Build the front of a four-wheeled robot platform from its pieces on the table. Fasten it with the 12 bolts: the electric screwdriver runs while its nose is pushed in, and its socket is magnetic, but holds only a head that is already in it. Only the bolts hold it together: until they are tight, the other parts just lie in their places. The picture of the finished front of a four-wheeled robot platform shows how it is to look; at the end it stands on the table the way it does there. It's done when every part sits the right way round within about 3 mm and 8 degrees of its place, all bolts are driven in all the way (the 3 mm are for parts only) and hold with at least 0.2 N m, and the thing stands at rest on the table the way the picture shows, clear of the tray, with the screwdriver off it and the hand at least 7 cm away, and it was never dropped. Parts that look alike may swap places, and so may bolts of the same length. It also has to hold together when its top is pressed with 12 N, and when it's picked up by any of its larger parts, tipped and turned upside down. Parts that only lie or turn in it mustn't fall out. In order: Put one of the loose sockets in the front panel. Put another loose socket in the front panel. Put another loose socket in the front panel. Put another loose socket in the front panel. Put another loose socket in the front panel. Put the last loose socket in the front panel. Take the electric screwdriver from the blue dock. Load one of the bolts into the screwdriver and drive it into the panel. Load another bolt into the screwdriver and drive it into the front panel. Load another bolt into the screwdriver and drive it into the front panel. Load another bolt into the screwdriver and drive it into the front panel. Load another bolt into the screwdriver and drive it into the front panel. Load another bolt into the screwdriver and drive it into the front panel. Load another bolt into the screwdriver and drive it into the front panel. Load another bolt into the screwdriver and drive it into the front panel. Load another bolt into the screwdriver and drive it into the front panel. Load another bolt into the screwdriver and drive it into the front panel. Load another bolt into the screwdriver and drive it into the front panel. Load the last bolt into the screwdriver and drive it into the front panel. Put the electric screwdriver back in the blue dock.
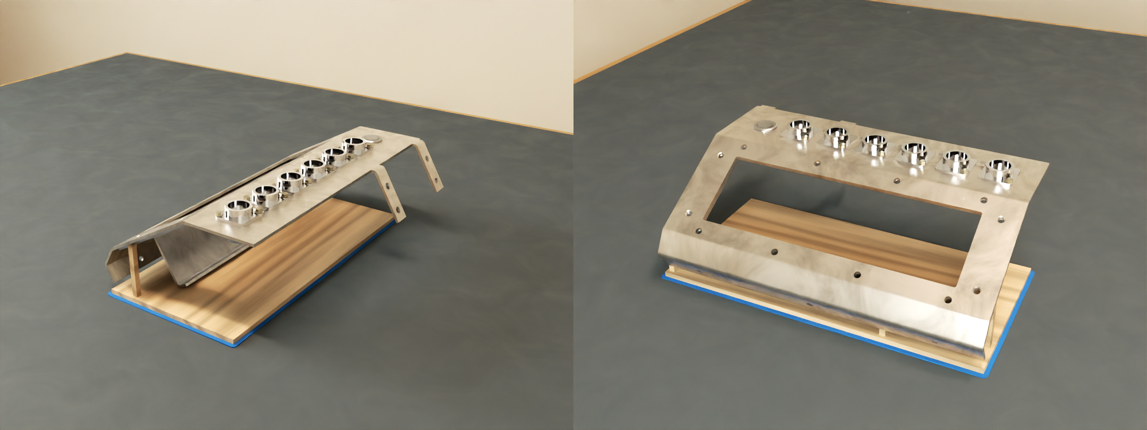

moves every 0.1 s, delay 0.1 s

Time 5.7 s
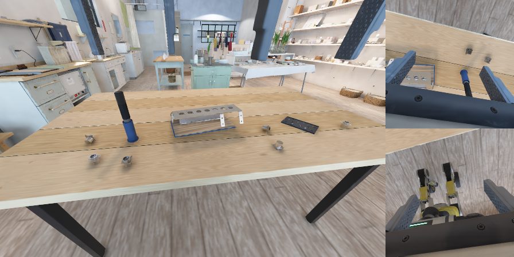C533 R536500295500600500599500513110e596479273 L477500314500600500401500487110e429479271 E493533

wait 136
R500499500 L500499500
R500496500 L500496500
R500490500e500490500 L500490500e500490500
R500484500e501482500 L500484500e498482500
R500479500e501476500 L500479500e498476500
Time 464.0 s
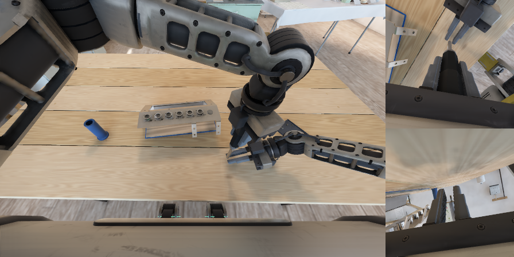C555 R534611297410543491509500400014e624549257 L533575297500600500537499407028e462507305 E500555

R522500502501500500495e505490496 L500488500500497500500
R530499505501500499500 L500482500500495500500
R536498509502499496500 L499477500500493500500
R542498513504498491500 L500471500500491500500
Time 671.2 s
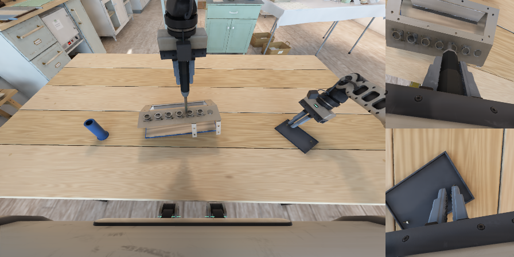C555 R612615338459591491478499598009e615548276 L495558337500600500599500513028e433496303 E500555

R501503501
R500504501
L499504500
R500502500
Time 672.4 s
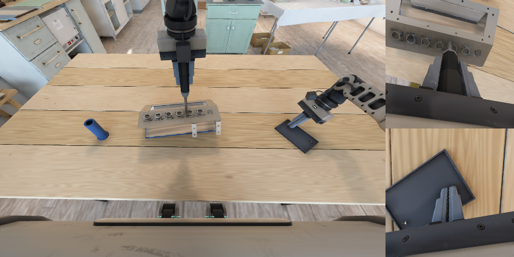C555 R613617339459591491478500598002e614548278 L495559337500600501599500513028e432496303 E500555

hold
hold
R500499501
R500493500 L500504500
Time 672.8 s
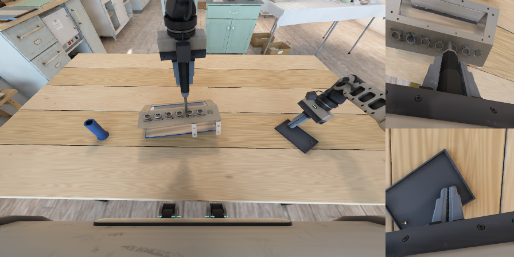C555 R613617339459591490478500598002e614548278 L495559337500600501599500513028e432496303 E500555

R500488500 L500505500
R500487501
R500490501
hold
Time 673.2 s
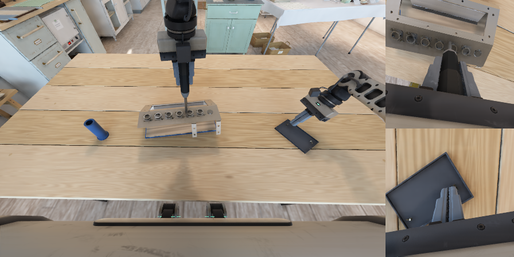C555 R613612339459591491478500598002e615547276 L495559337500600501599500513028e432496303 E500555

hold
hold
hold
hold
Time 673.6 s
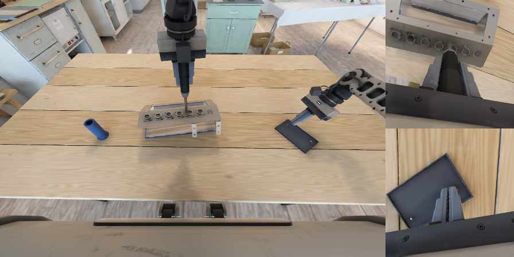C555 R613611339459591491478500598002e615546276 L495559337500600500599500514028e432496303 E500555

hold
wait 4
L500502500
L500500500
L500499500
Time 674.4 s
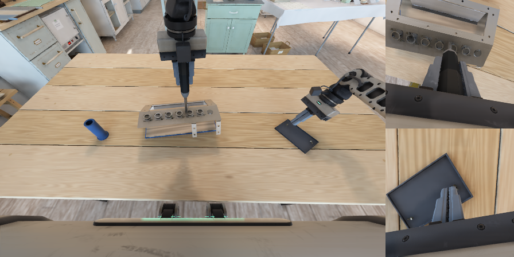C555 R613611339459591491478500598002e615546276 L495559337500600501599500513028e432496303 E500555

hold
hold
L500501500
hold
hold
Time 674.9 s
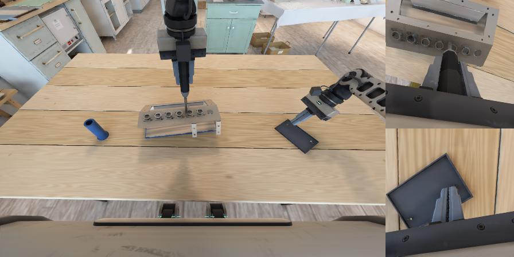C555 R612611339459591491478500598002e615546276 L495558337500600501599500513028e432496302 E500555

hold
hold
hold
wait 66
R499494499501499501500
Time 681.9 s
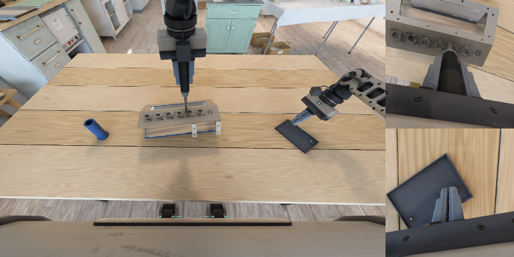C555 R613611339459591491478500598002e615546276 L495558337500600501599500513028e432496302 E500555

R496486497501498501500
R489487492504492502500
R479494488508483505500
R474500485512477507500
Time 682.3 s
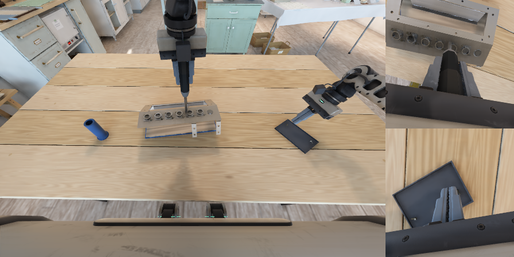C555 R609607336458590491469495595002e618545273 L495558337500600501599500513028e432496302 E500555

R472502484514474508500
R472503484514472509500 L500496500
R473503485515472509500 L500490500e501492497
R475501486516473508500 L503484497500498500500
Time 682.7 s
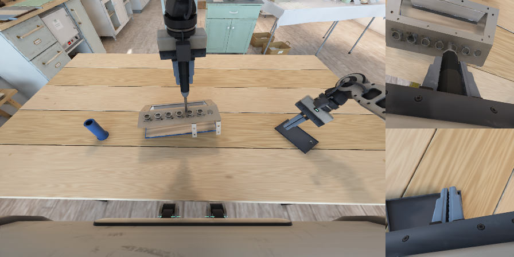C555 R597608329451587491437472573002e622545264 L495558337500600500599500513028e432496302 E500555

R477500486517474508500 L507484492500497500500
R478500487517474509500 L514491485500497500500
R478501487517474509500 L522497477500496500500
R478501487518474508500 L529499468500495500500
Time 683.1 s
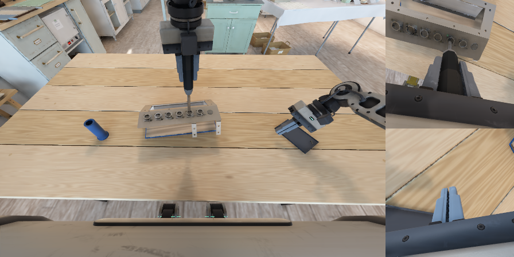C555 R587608324444582491421450534002e624546259 L499553332500600500598500517028e434492301 E500555

R479501486519475508500 L533498463500493500500
R479501487519475508500 L535498461500492500500
R479501487520475508500 L536499461500492500500
R479501488521476508500 L536499462500492499500
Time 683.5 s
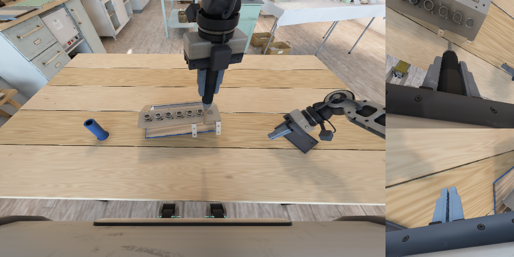C555 R578609318438578491423437488002e626546255 L514553317499600501596500528028e443488300 E500555

R479501487521476508500 L536499462499492499500
R479501487521476508500 L532500467500492500500
R478501487521477508500 L527503472500493500500
R478502487522478508500 L519506480500495500500
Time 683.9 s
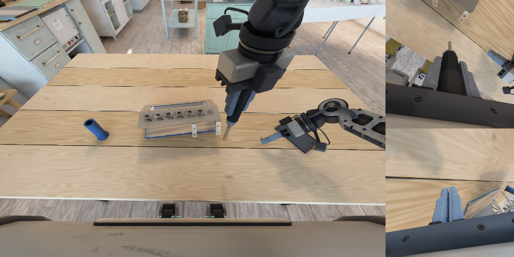C555 R569609313432573492443440444002e626547252 L528553302500600501592500539028e456485298 E500555

R478501486523478508500 L512509488500497500500
R478501486523478508500 L506511494500498500500
R476502485523479508500 L503512496500498500500
R474503484524480508500 L502512498500498499500
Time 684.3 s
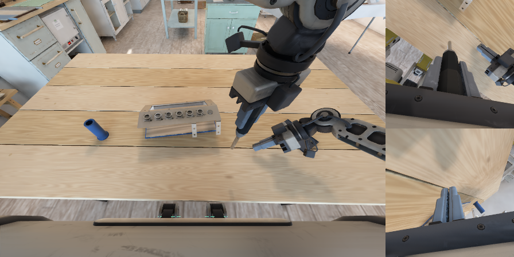C555 R559610307426567492473460413002e626548249 L533558297499600500590500543028e463485297 E500555

R473503483524480507500 L501513499500498499500
R473502485522482507500 L500513500
R472501488520484506500 L499513501500499500500
R473501490514490504500 L499512501500499500500
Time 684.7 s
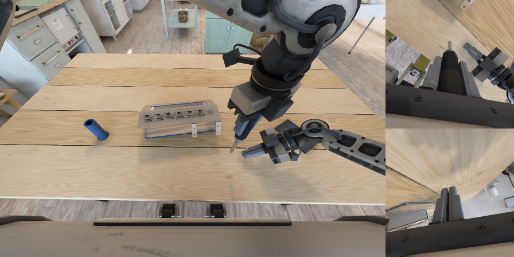C555 R548611300421561492502491400002e626551246 L533564297500600500589500545028e464487297 E500555

R473501492506495502500 L499512500500498500500
R475500495 L499513499
R478499497 L500513499
R486499499 L500511500
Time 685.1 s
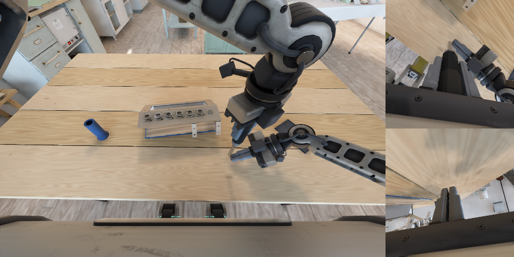C555 R535611297420560492510500400002e623557248 L533570297500600500588500547028e465490299 E500555

Re499499503 L500509501
R499500500 L500506501
R501500500
hold
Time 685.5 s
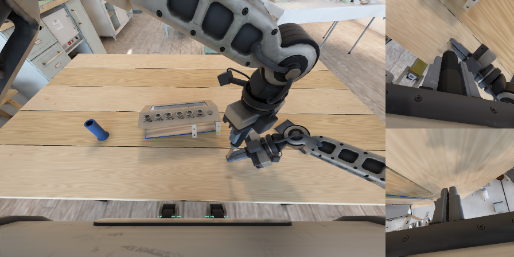C555 R534612297420560492509500400002e622557249 L533574297500600500588500547028e466492299 E500555

hold
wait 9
L500500499
L500502499
L500503500
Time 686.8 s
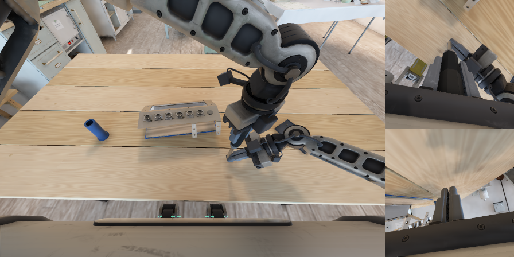C555 R534612297420560492509500400002e623557249 L533574297500600500588500547028e466492299 E500555

L501503501
hold
L500501500
hold
